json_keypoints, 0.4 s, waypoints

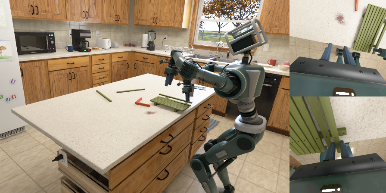R 402 -59 58, -17 -2 -99, 9 -100 0, 17. L 425 265 264, 17 0 -98, -1 -100 0, 36. Base. Camera -206 1405 630, 55 -76 -34, -80 -60 6
{"right": {"points": [422.2, -57.0, 176.6, 400.3, -41.0, 58.3, 403.6, -77.5, 58.4]}, "left": {"points": [403.6, 264.9, 381.7, 424.3, 237.0, 263.5, 424.7, 292.6, 263.6]}, "base": [0.0, 0.0, 0.000]}

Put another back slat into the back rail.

{"right": {"points": [422.3, -58.0, 167.8, 400.1, -50.4, 49.7, 401.8, -70.3, 49.8]}, "left": {"points": [403.5, 264.7, 381.7, 424.3, 236.8, 263.5, 424.6, 292.4, 263.5]}, "base": [0.0, -0.1, 0.000]}
